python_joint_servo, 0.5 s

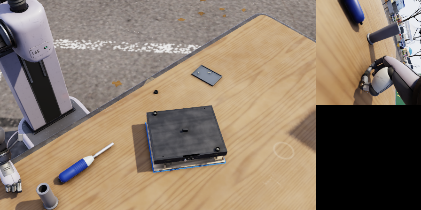R joints 128 67 33 101 -116 -46 42, 528 -359 768, -6 -25 -97, 100 -2 -5, 6, tips 14 25 91, 15 51 92, 5 36 58, -9 35 51. Torso joints 627. Base. Camera 1205 -333 1788, -48 43 -77, 66 75 1
arm.servo_j([2.236, 1.174, 0.574, 1.764, -2.025, -0.798, 0.728])
arm.gripper.move(0.006)
arm.move_thumb(0.014, 0.025, 0.091)
arm.move_index(0.015, 0.051, 0.092)
arm.move_middle(0.005, 0.036, 0.058)
arm.move_ring(-0.009, 0.035, 0.051)
torso.move(0.627)
base.move(0.000, 0.000, 0.000)

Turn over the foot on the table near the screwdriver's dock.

arm.servo_j([2.153, 1.304, 0.671, 1.580, -1.335, -0.612, 0.199])
arm.gripper.move(0.003)
arm.move_thumb(0.015, 0.027, 0.090)
arm.move_index(0.016, 0.048, 0.090)
arm.move_middle(0.005, 0.036, 0.059)
